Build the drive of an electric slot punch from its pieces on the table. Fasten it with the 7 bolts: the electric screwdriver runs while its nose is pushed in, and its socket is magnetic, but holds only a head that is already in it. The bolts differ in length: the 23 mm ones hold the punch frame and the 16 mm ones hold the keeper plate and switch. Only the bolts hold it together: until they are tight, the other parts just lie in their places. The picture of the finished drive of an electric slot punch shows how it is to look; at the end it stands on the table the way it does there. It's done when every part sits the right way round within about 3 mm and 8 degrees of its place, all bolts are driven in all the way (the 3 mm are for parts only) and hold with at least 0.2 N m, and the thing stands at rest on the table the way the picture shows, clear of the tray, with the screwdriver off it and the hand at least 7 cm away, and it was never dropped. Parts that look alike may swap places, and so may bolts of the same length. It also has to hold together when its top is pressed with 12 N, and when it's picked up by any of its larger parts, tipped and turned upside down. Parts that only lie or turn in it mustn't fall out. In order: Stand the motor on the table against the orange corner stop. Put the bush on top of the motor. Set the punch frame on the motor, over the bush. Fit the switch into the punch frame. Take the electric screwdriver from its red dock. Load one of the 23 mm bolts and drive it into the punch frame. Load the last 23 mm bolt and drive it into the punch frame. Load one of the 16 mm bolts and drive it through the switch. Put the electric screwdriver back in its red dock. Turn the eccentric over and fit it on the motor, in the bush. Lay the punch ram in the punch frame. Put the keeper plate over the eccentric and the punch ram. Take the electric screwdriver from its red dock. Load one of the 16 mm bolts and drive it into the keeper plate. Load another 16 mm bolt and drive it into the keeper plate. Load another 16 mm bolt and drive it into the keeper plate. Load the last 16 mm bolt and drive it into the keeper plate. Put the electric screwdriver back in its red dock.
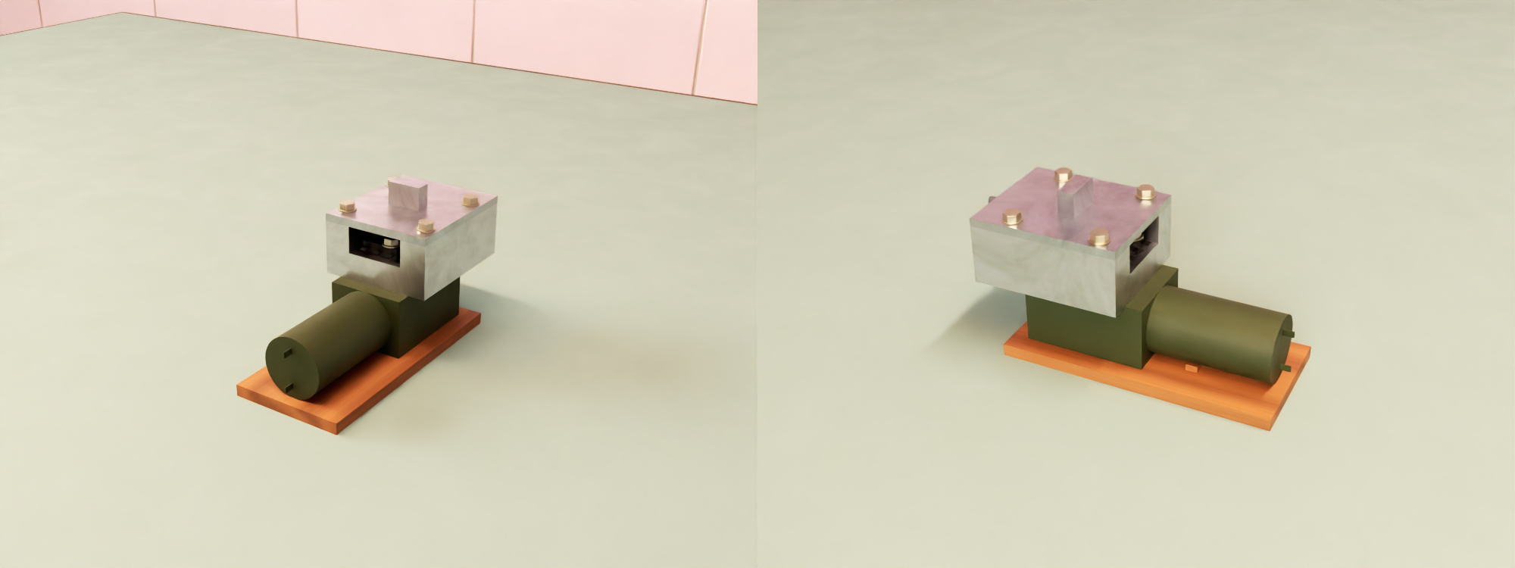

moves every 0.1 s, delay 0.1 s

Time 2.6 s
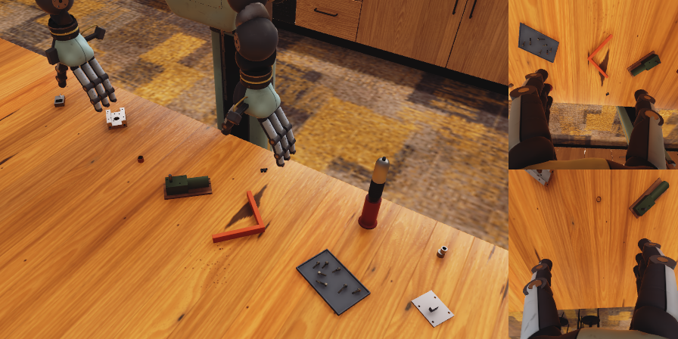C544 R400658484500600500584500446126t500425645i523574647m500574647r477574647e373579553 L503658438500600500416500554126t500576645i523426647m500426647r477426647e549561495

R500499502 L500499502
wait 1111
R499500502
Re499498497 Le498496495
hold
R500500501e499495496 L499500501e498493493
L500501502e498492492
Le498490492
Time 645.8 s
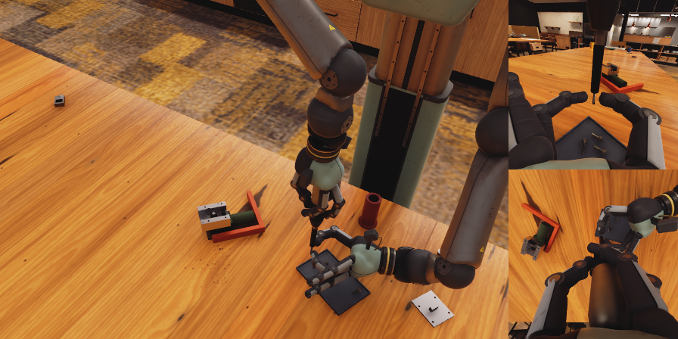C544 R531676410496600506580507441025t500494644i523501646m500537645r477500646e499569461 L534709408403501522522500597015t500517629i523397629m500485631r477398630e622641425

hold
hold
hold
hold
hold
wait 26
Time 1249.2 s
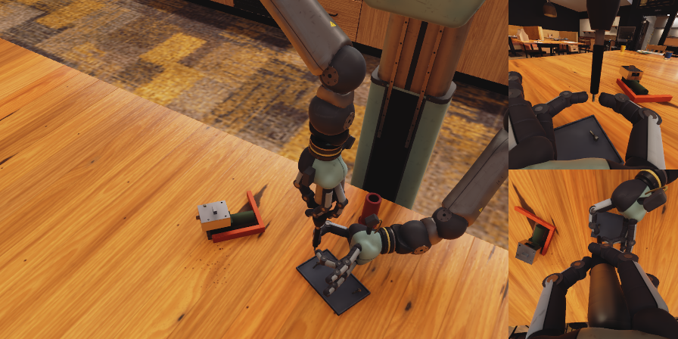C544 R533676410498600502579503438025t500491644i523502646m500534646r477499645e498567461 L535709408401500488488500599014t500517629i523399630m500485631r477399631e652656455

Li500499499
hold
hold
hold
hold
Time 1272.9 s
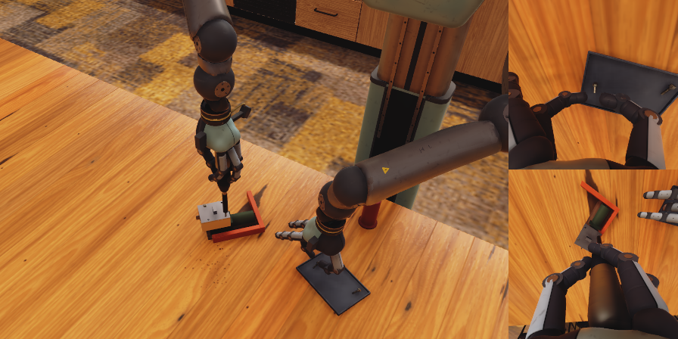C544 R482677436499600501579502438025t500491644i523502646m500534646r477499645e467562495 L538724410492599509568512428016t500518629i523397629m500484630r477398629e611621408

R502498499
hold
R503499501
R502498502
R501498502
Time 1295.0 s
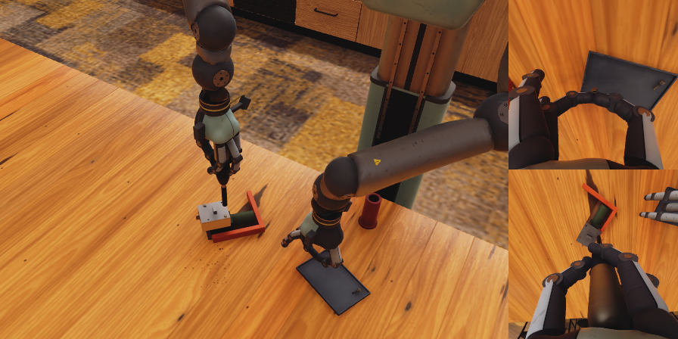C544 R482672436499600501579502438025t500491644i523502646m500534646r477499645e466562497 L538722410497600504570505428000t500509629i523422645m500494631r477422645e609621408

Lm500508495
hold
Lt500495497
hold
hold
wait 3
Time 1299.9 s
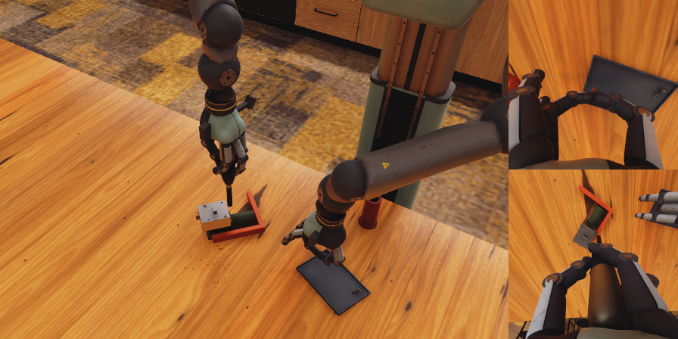C544 R488669433499600501579502439025t500491644i523502646m500534646r477500645e468561494 L539721413492599513576515436000t500509629i523422645m500494631r477422645e614623407

R536485481500498500500 L512496511517483508500
R536483479500498500500e519493473 L513495511518481508500
R536482479500498500500r500500499 L512495511519481508500
R537482480500498500500 L510496509519481509500
R536484480500498500500 L508496507518481509500
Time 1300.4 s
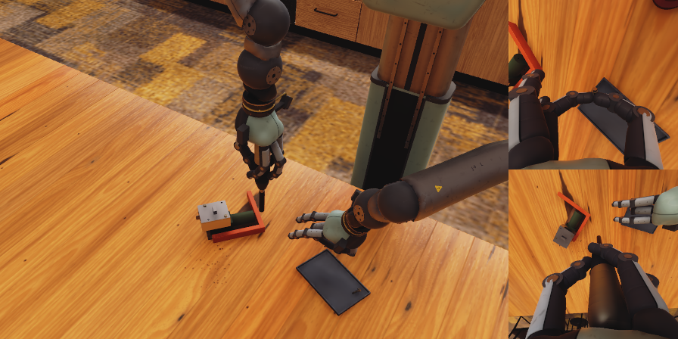C544 R507661422499600502581502442025t500491644i523502646m500534646r477499644e478558480 L544718419469587538587542475000t500509629i523422645m500494631r477422645e635630407

R536482479500498500500r500501501 L507495504518481509500
R536482481500498500500e527491476 L505495502519481509500
R531484484500498500500 L504496501519481508500
R525487488e522490484 L503497501519481508500
R517491492 L502496502518481509500
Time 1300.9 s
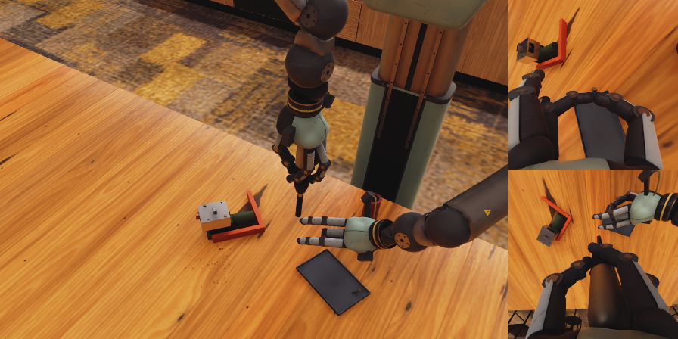C544 R525653412498600502583503445025t500491644i523502646m500534646r477500645e491553469 L546716420440564548579556524000t500509629i523422645m500494631r477422645e650637414

R510494496e513492493 L502496502518481509500
R504497500 L502496501518481508500
R500497501499499500500 L502496501518481508500
L502496501518481509500
R500499502 L500496500519481509500
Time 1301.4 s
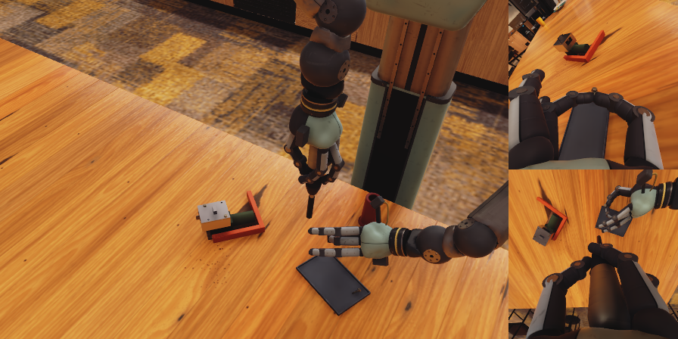C544 R528652410498600502584503445025t500491644i523502646m500534646r477500645e494551467 L547713419416537539554550568000t500509629i523422645m500494631r477422645e661645427

L498496498519481508500
L497496496518480508500
L496496494518480509500
L494496492518481509500
L492496490518481508500
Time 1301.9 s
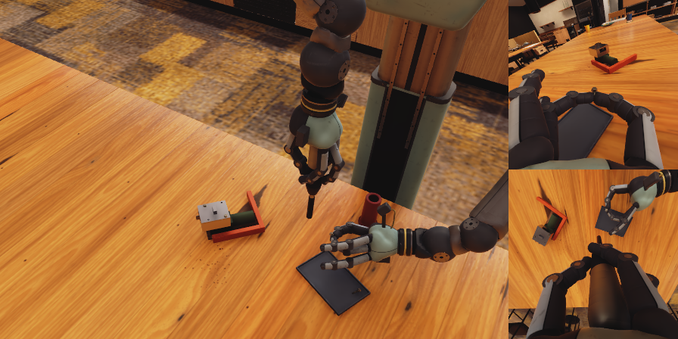C544 R528652410498600502584503445025t500491644i523502646m500534646r477500645e494551467 L545711415402512515517526595000t500509629i523422645m500494631r477422645e662653444

L491496488517482508500
L489496490514485507500
Rr500499500 L486496491512487505500
L486497494508491503500
L487498497504495502500
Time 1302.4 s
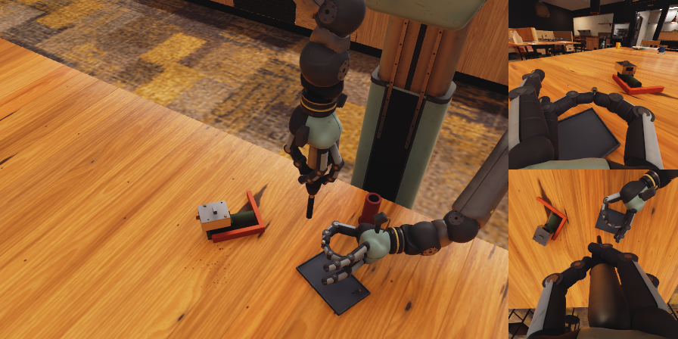C544 R528652410498600502584502445025t500491644i523502646m500534646r477499645e494551467 L538709409400501490490502600000t500509629i523422645m500494631r477422645e654657457

L489498499502497501500
L493498499
hold
L499499501
hold
hold
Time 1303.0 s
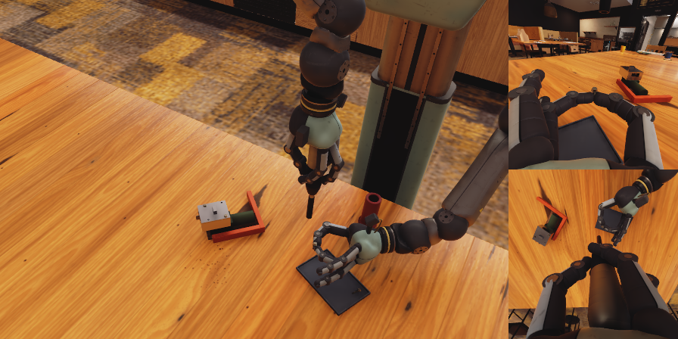C544 R528652410498600502584502445025t500491644i523502646m500534646r477499644e494551467 L535709408401500488488500599000t500509629i523422645m500494631r477422645e651658457

hold
hold
hold
hold
hold
hold
hold
hold
hold
hold
hold
hold
hold
hold
hold
hold
hold
Rr500499499
hold
hold
hold
hold
hold
hold
Rr500501500
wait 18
Lt500494496m500507496
hold
hold
hold
hold
hold
Rr500501501
hold
hold
hold
hold
Rr500499500
hold
hold
hold
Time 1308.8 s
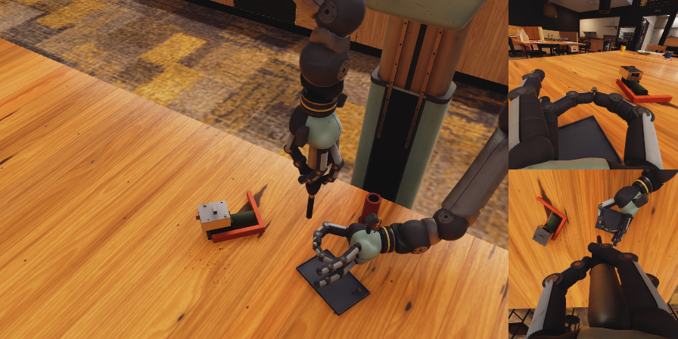C544 R528652410498600502584502445025t500491644i523502646m500534646r477499645e494551467 L535709408401500488488500599000t500509629i523422645m500494631r477422645e651658457

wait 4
R501501501
R502505501500499500500
R503512500500496500500
R505519499500494500500
R507523499500494500500
R507524499499494500500
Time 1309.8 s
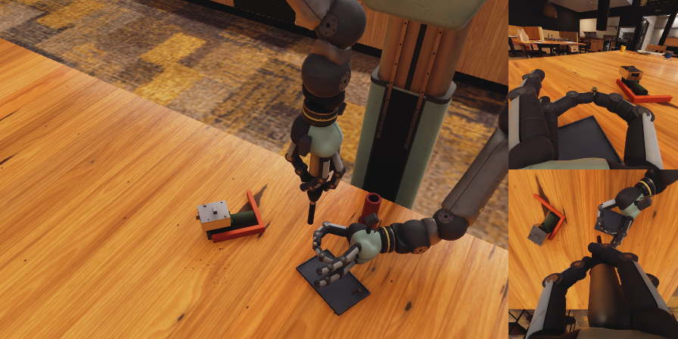C544 R529659409498600502587503451025t500491644i523502646m500534646r477499645e496556464 L535709408401500488488500599000t500509629i523422645m500494631r477422645e651658457

R506520499499494500500
R504514500499496500500
R502507501500498500500
hold
hold
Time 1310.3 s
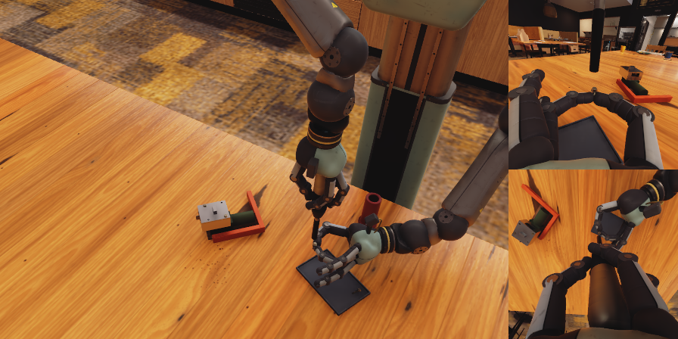C544 R532668409498600502590503457025t500491644i523502646m500534646r477499645e498561462 L535709408401500488488500599000t500509629i523422645m500494631r477422645e651658457

hold
Rr500499499
hold
hold
hold
hold
hold
hold
Rr500501500
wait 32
Rr500501501
hold
hold
hold
hold
Rr500499500
hold
hold
hold
hold
hold
hold
hold
hold
hold
hold
Rr500500499
hold
hold
hold
hold
hold
hold
hold
Rr500501501
R501499502
R501502502499503500500e501500499
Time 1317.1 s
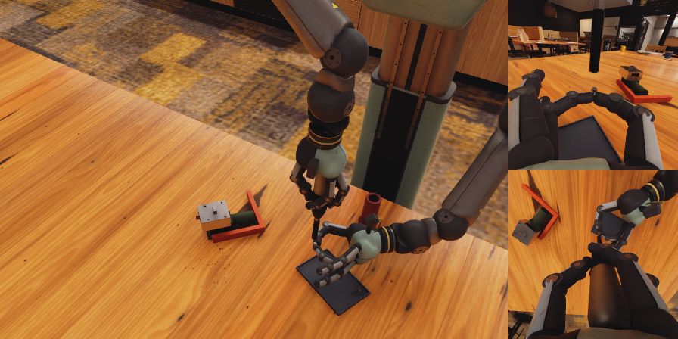C544 R532668409498600502590503457025t500491644i523502646m500534646r477500645e498561462 L535709408401500488488500599000t500509629i523422645m500494631r477422645e651658457

R502505503499506500500
R503507505500508500500r500499500
R503509505500509499500
R502507503500507499500
R501504502
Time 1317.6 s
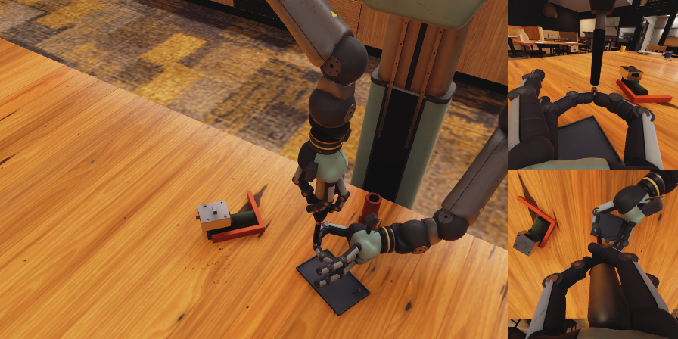C544 R533673410498600502584502445025t500491644i523502646m500534646r477499645e498564462 L535709408401500488488500599000t500509629i523422645m500494631r477422645e651657457

R501501502
hold
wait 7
R500499501
R499499501r500499499
R499499502
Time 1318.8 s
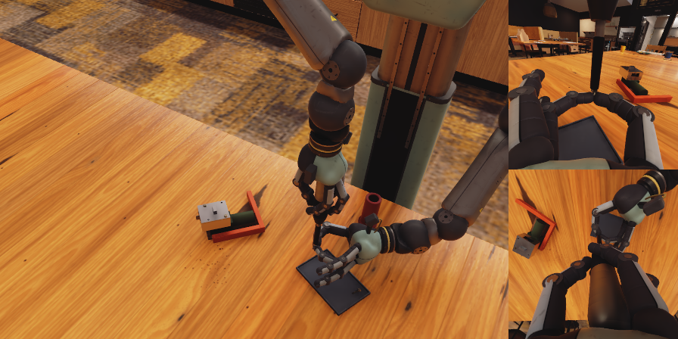C544 R533674410498600502584502445025t500491644i523502646m500534646r477499645e498565462 L535709408401500488488500599000t500509629i523422645m500494631r477422645e651657457

R500500502
hold
R501499501
hold
R500499502
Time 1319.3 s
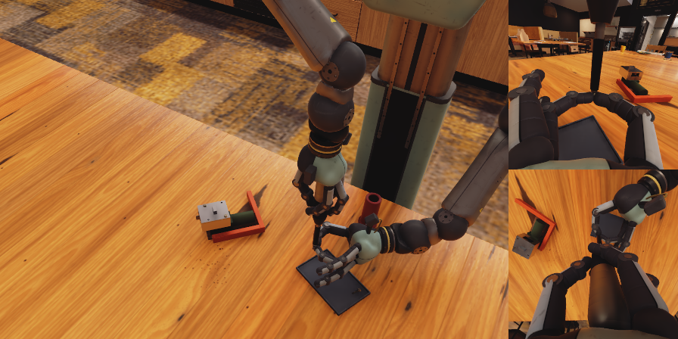C544 R533674410498600502584502445025t500491644i523502646m500534646r477499645e498565462 L535709408401500488488500599000t500509629i523422645m500493631r477422645e651657457

hold
R499499502r500501500
L500498501
R499500501
R500500500
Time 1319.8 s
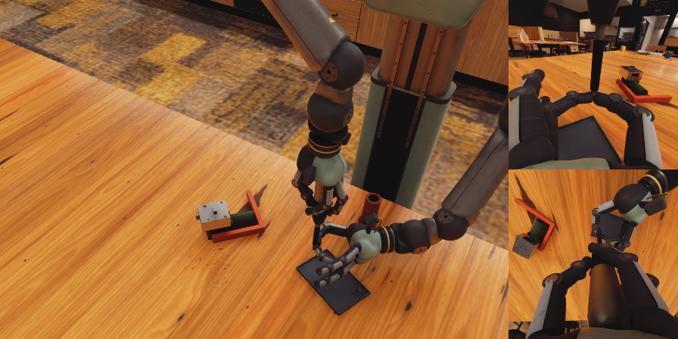C544 R533674410499600502584502445025t500491644i523502646m500534646r477499645e497565462 L535709408401500488488500599000t500509629i523422645m500493631r477422645e651657457

R501499501
R502499502
R501500502
R500501501
R500501501
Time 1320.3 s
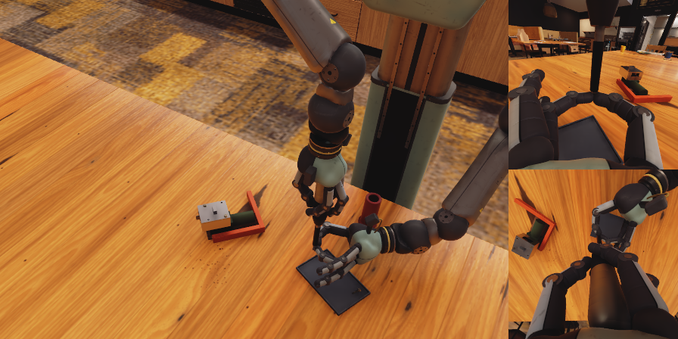C544 R533675410498600502584502445025t500491644i523502646m500534646r477499644e498566462 L535709408401500488488500599000t500509629i523422645m500493631r477422645e651657457

Lm500508495
hold
R500500502
hold
hold
hold
hold
hold
hold
hold
Lt500495497
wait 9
Rr500501501
hold
hold
hold
hold
R500499502
R501497501r500499500
R500493501
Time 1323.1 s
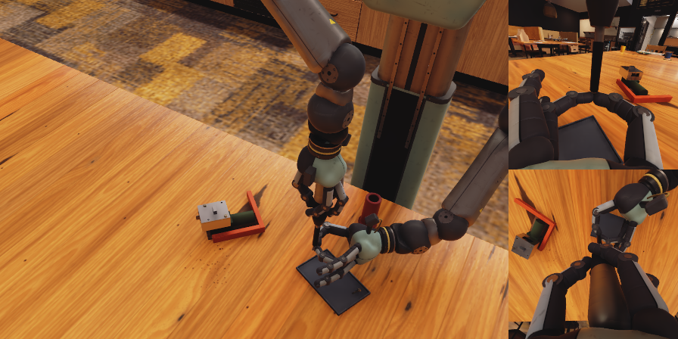C544 R533675410498600502583502445025t500491644i523502646m500534646r477499645e498566462 L535709408401500488488500599000t500509629i523422645m500493631r477422645e651657457

R500490501
R499488499
R497489497
R497491497
R498493498
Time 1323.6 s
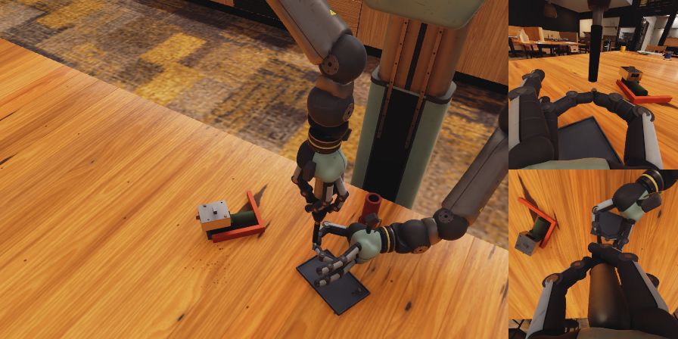C544 R532670408498600502584502445025t500491644i523502646m500534646r477499645e497563462 L535709408401500488488500599000t500509629i523422645m500493631r477422645e651657457

hold
hold
R500498501
hold
hold
L500500501
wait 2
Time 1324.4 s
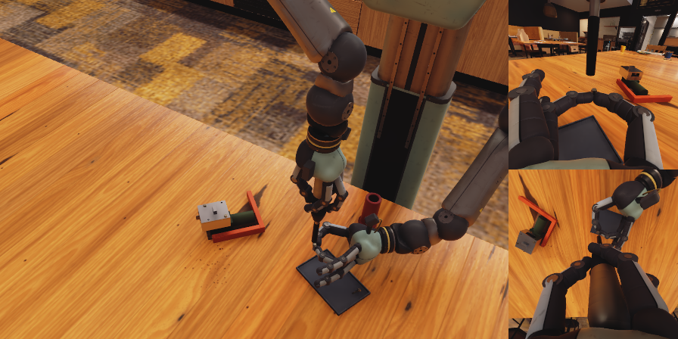C544 R532669408498600502584502445025t500491644i523502646m500534646r477499645e498563462 L535709408401500488488500599000t500509629i523422645m500493631r477422645e651657457

hold
Rr500499499 Lm500509494
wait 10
Rr500501500
hold
hold
hold
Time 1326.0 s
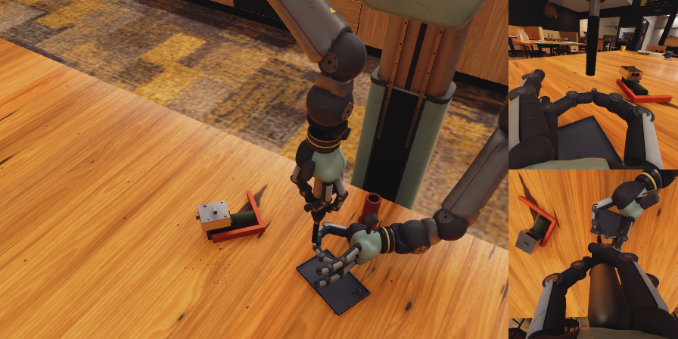C544 R532669408498600502584502445025t500491644i523502646m500534646r477499645e498563462 L535709408401500488488500599000t500509629i523422645m500493631r477422645e651657457

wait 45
R501500502499499500500
R501502503499496500500r500501501
R501505505500494500500
R502506505500492500500
R502506505500493500500
R501504503 L500498501
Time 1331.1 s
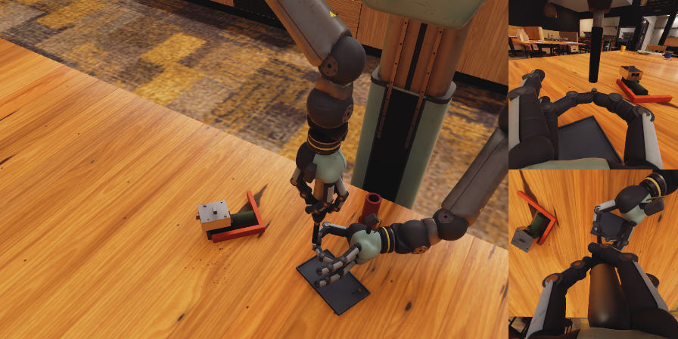C544 R532672409498600501589502454025t500491644i523502646m500534646r477500645e498564462 L535709408401500488488500599000t500509629i523422645m500493631r477422645e651657457

R500502502500499500500
hold
Rr500500499
hold
hold
Rr500501501
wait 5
R501500502
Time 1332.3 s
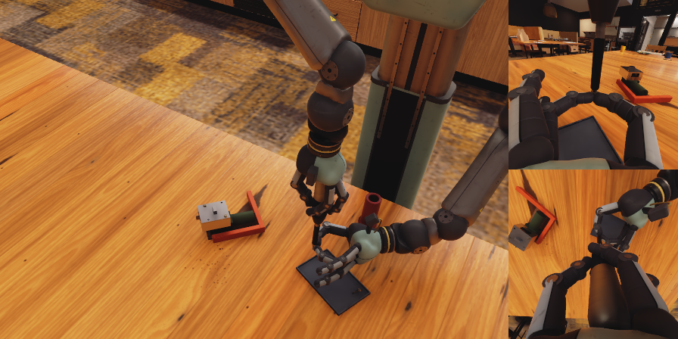C544 R532674410498600502589502455025t500491644i523502646m500534646r477500645e498564462 L535709408401500488488500599000t500509629i523422645m500493631r477422645e651657457

R501501502
Rr500500499
R500499501
R501499501
R501500502r500501501
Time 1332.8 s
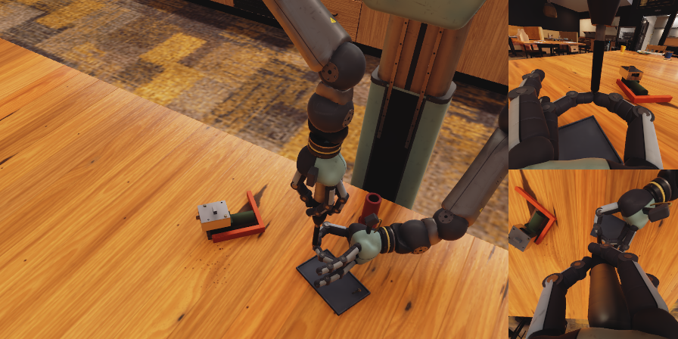C544 R533674410498600502589502455025t500491644i523502646m500534646r477499644e498565462 L535709408401500488488500599000t500509629i523422645m500493631r477422645e651657457

hold
R499499502
R498499502
R499500501
R500500500
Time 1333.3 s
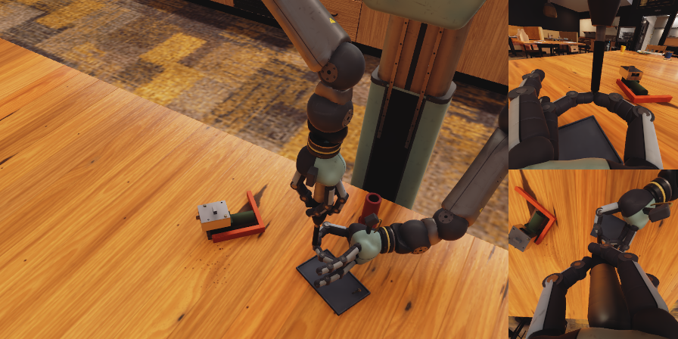C544 R532675410498600501589502455025t500491644i523502646m500534646r477500645e498565462 L535709408401500488488500599000t500509629i523422645m500493631r477422645e651657457

hold
R501500502e503498498
L501500502e501500497
R501499502
R500500502
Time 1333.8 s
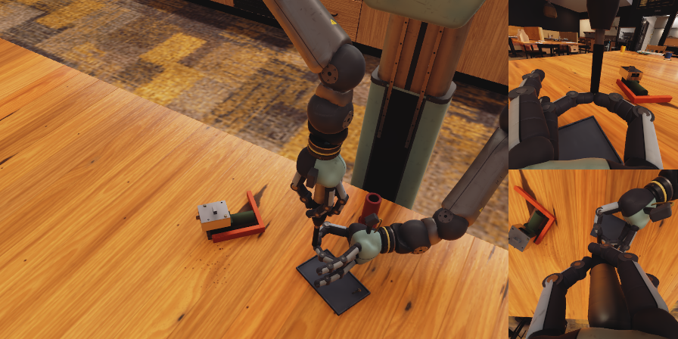C544 R533676410498600502589503455025t500491644i523502646m500534646r477500645e498565462 L535709408401500488488500599000t500509629i523422645m500494631r477422645e652657457

Lm500508495
hold
hold
Rr500500499
hold
Rr500499500
Rr500501501
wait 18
Lt500493495i500498499m500511493r500498499
R500498501 Lt500489492i500497499m500518487r500497498
L500499501t500491494i500498499m500514491r500498499
Lt500498499i500501500m500503498r500501500
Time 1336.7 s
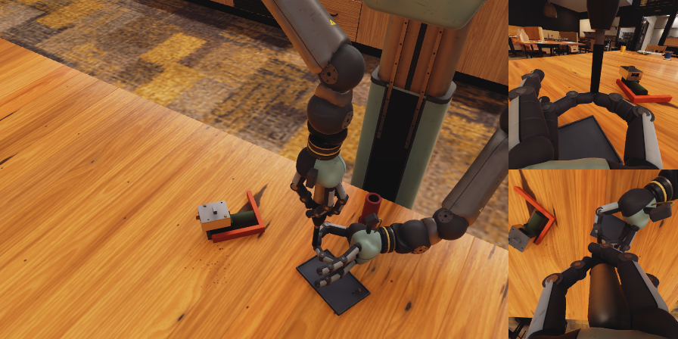C544 R532675410498600502589502455025t500491644i523502646m500534646r477499645e498565462 L535709408401500488488500599000t500509629i523420644m500494631r477421644e652657457

Lt500501500m500499500r500502501
Rr500499500 Li500502501
Lt500502500m500498500
Lt500502500m500498500
Lt500504500m500497500
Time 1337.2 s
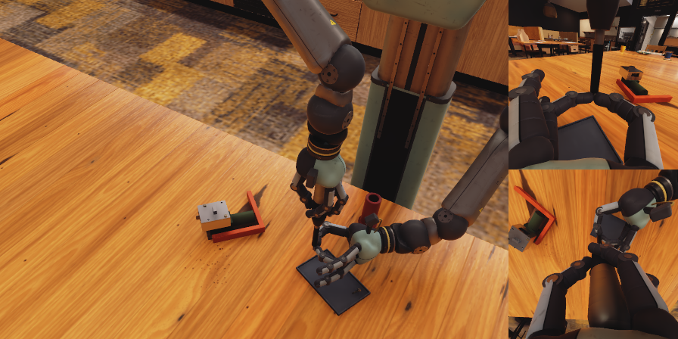C544 R532675410498600502589502455025t500491644i523502646m500534646r477499645e498565462 L535709408401500488488500599001t500511629i523422645m500492631r477422645e652657457

Lt500504500
Lt500504500
Lt500502500i500497498m500498500r500497499
Li500487493m500497500r500486493
Lt500503500i500486492m500495500r500483491
Li500486492r500485491
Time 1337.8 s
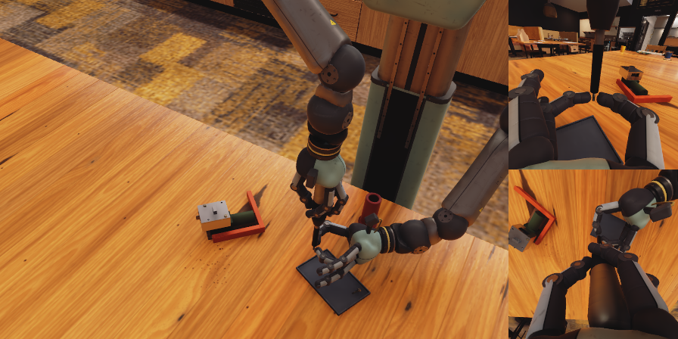C544 R532675410498600502589502455025t500491644i523502646m500534646r477499645e498565462 L535709408401500488488500599008t500514629i523416642m500488631r477415642e652657457

Li500486490r500490493
Li500489492r500493494
Li500492494m500499500
Lr500496496
hold
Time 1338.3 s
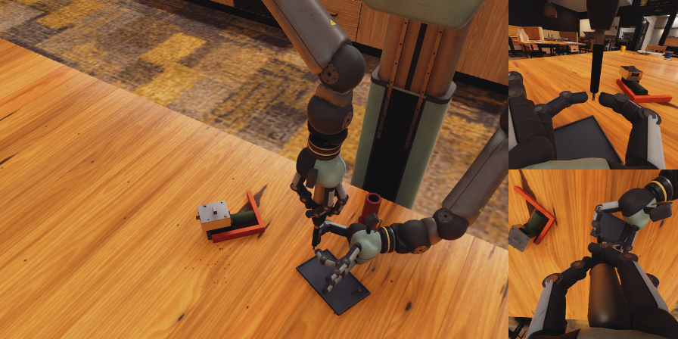C544 R532675410498600502589502455025t500491644i523502646m500534646r477499645e498565462 L535709408401500488488500599015t500517629i523398630m500485631r477403634e652657457

Li500500499r500493494
hold
Li500499499r500496496
Li500496496r500498498
Li500496496
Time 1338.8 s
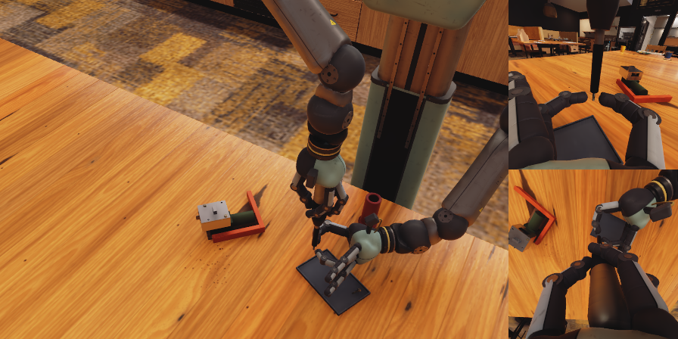C544 R532675410498600502589502455025t500491644i523502646m500534646r477499645e498565462 L535709408401500488488500599015t500517629i523400632m500484631r477398630e652657457

hold
Li500498498
hold
Li500498498
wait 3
Rr500499499 Li500497498
hold
Li500496496
